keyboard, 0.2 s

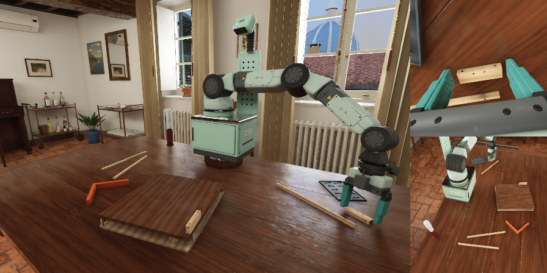R 467 385 594, -11 99 -5, 42 1 -91, 86. Camera 406, 0 24 97, 100 1 0

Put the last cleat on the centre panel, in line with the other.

> a1 f3 s1
